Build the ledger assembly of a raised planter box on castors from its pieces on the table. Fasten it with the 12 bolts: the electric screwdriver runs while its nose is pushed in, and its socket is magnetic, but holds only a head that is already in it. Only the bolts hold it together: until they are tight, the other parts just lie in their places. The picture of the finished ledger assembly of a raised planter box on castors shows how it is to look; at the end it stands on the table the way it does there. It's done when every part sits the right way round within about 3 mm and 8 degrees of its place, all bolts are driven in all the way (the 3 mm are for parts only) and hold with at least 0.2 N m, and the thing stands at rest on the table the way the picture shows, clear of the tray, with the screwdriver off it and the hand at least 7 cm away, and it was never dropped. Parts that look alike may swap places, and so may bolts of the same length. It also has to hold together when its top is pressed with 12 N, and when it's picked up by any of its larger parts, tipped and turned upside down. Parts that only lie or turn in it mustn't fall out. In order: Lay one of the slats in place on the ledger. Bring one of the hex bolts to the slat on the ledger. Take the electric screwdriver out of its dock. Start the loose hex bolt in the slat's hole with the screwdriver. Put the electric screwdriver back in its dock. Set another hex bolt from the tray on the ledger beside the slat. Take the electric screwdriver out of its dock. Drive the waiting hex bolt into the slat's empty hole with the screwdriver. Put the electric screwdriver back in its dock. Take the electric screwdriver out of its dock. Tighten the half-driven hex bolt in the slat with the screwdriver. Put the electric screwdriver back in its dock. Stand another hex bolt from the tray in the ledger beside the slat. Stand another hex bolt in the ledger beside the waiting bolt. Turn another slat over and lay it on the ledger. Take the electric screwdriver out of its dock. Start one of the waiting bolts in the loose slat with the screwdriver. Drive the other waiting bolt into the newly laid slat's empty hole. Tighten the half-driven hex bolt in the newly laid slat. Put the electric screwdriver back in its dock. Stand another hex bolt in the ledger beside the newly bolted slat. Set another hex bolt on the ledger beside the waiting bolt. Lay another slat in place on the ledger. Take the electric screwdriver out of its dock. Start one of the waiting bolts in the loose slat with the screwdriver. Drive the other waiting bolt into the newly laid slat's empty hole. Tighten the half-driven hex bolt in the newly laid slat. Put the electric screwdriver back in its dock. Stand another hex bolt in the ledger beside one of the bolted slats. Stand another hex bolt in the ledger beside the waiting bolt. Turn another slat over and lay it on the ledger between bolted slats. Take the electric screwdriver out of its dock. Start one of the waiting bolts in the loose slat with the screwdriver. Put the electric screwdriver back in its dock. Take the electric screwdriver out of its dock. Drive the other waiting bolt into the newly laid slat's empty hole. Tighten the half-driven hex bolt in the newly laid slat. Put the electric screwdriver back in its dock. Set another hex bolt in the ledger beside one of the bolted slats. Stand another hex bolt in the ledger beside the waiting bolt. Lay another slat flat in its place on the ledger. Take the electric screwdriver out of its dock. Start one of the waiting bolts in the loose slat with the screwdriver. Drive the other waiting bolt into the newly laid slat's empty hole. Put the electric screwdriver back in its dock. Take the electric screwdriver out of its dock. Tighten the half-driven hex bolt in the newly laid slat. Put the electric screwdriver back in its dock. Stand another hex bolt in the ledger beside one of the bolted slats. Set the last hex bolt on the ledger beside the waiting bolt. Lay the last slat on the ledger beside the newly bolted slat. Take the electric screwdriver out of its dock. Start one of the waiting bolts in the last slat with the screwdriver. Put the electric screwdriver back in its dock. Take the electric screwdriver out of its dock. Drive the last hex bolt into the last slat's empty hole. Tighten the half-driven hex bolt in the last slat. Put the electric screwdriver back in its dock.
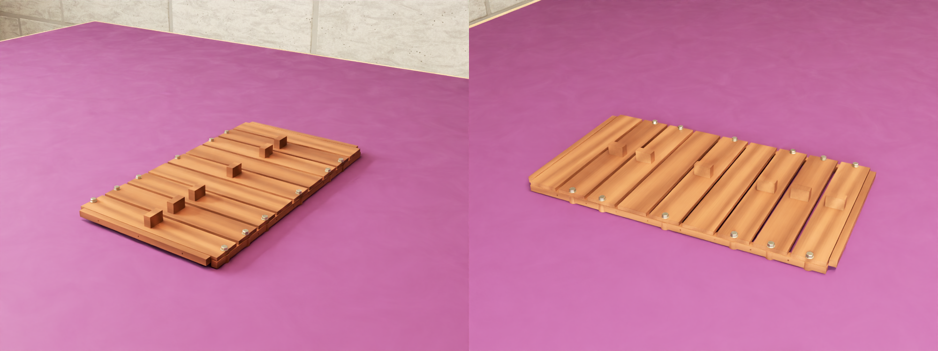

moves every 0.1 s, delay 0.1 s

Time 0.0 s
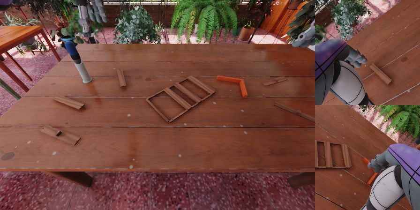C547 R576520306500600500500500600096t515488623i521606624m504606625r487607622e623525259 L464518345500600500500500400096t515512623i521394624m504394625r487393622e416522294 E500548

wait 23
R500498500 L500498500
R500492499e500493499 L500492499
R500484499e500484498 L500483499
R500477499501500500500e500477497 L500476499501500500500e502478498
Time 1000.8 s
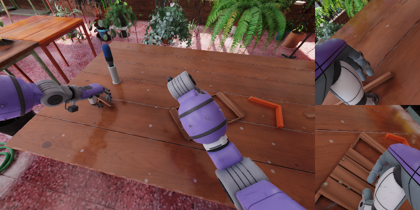C550 R547606341506600502592494540004t517533606i518561608m507544574r490541566e555584267 L439609354512598517445521419032t515477624i524429625m506430625r490460566e385529273 E513550

hold
Lt500497500i500503500m500504500
L499499500t500496500i500504500
Lt500496500m500505500
Lt500497500i500504500m500505500
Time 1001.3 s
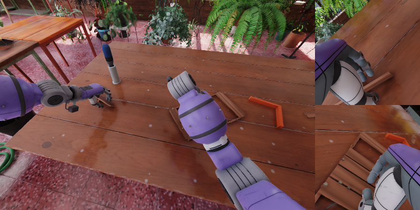C550 R547606341506600502592494540004t517533606i518561608m507544574r490541566e555584267 L439609354512598517445521419027t515475624i524432625m506433625r490460566e385529273 E513550

Lt500497500i500504500
Lt500497500i500504500
Lt499500500i499500500
Lt500496499i499501500m500503499r500500499
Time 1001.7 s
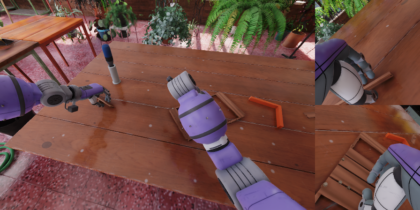C550 R547606341506600502592494540004t517533606i518561608m507544574r490541566e555584267 L439609353512598517445521419018t515471624i524437625m506437625r490460566e385529273 E513550

Lt501491498i499504499m500505498r500500497
Lt501487496i499506498m500506497
Lt501489497i500506498r500500497
Lt500495498i500503499m500502499r500500497
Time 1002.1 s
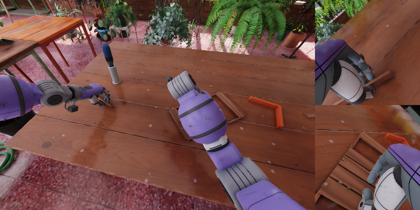C550 R547606341506600502592494540004t517533606i518561608m507544574r490541566e555584267 L439609353512598517445521419004t516461621i523441624m506443623r490460563e385529273 E513550

Lt500497500m500503500
Lr500499497
Lt500497499i500502500m500504499r500499497
Lt500495499i500503500m500505499
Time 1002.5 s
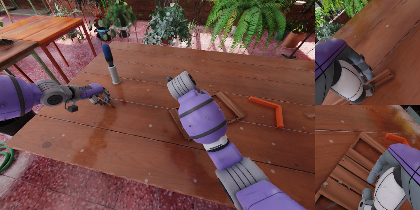C550 R547606341506600502592494540004t517533606i518561608m507544574r490541566e555584267 L439609354512598517445521419001t516459622i523442623m506443623r490459559e385529273 E513550

Lr500499497
Li499503500
Lt501493497i499503499m500505498
Li499504499m500506498r500499499
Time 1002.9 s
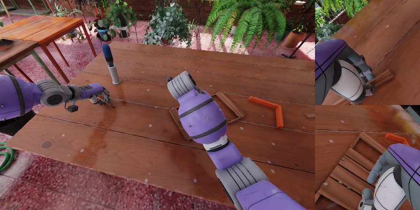C550 R547606341506600502592494540004t517533606i518561608m507544574r490541566e555584267 L439609354512598518445521419000t516460622i523444624m506445624r490458556e384528273 E513550

hold
hold
Lt501492498i500503499m499505498
hold
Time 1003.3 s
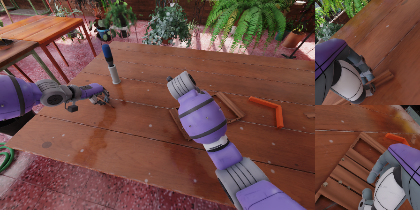C550 R547606341506600502592494540004t517533606i518561608m507544574r490541566e555584267 L439609354512598518445521419000t516460622i523445624m507445624r490457555e384528273 E513550

hold
Lt501491497m499506498
L500499500
L500495500
L500491500
L500488500i499504499
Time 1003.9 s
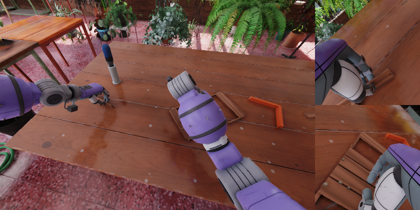C550 R547606340506600502592494540004t517533606i518561608m507544574r490541566e555584267 L439608353511598517445521419000t516460623i523444624m506446624r490457555e384528273 E513550

L500485500
L500484500i499505499
L501488500
Lt500491497
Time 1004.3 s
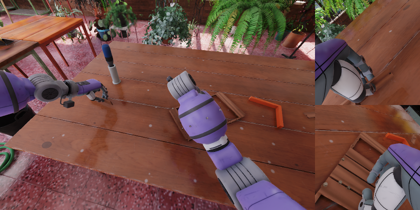C550 R547606341506600502592494540004t517533606i518561608m507544574r490541566e555584267 L439602353512598518445521419000t516460623i523444625m505446624r490457555e383527270 E513550

hold
hold
Lt500490497i499505498m500506498
hold
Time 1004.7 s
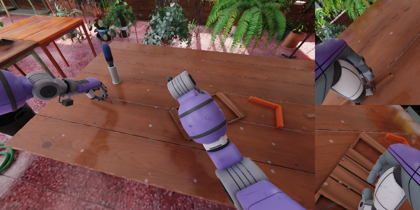C550 R547606341506600502592494540004t517533606i518561608m507544574r490541566e555584267 L439601353512598517445521419000t516460623i523444625m505446624r490457555e383527270 E513550

Li499506498m500506497
hold
hold
hold
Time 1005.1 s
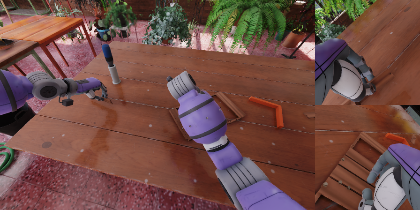C550 R547606341506600502592494540004t517533606i518561608m507544574r490541566e555584267 L439601353512598517445521419000t516460623i523444625m506447625r490457555e383527270 E513550

R500499500
R500492500e490502499
R500484500e480503498 Lm500506497
R500481500e476502499
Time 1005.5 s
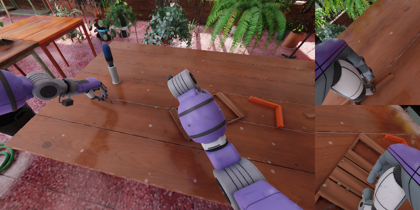C550 R547603341506600502592494540004t517533606i518561608m507544574r490541566e553584267 L439601353512598517445521419000t516460623i523444625m506447625r490457555e383527270 E513550

R500482500e479500500
R500489500
hold
hold
